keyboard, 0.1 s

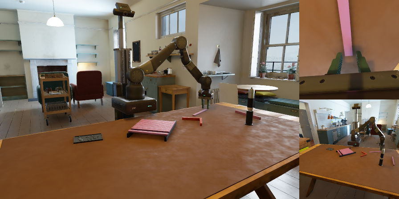R 462 388 1671, 4 100 3, -78 1 63, 32. Base. Camera 415, 0 19 98, 100 1 0

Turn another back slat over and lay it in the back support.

> a8 r3 s8 i1 l1
